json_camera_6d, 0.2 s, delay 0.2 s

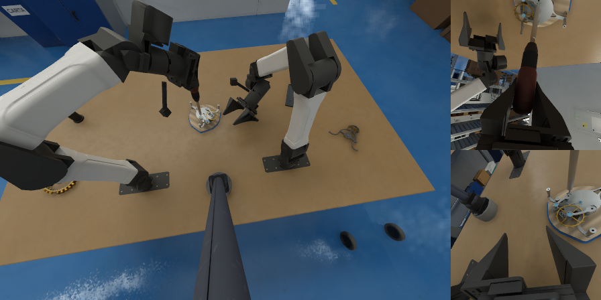R 19 -137 632, -61 74 29, -54 -65 53, 75. L -112 -226 511, 44 -31 84, -81 -54 23, 34. Camera 621, 0 -39 -92
{"right": {"position": [0.019, -0.137, 0.632], "rotation": [-0.582, -0.162, -0.797, -0.541, -0.655, 0.528], "gripper": 0.075}, "left": {"position": [-0.112, -0.226, 0.511], "rotation": [-0.386, 0.782, 0.489, -0.810, -0.541, 0.226], "gripper": 0.034}}

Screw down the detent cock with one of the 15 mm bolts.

{"right": {"position": [0.020, -0.137, 0.632], "rotation": [-0.581, -0.162, -0.797, -0.541, -0.655, 0.527], "gripper": 0.075}, "left": {"position": [-0.113, -0.222, 0.515], "rotation": [-0.389, 0.782, 0.487, -0.807, -0.544, 0.229], "gripper": 0.024}}
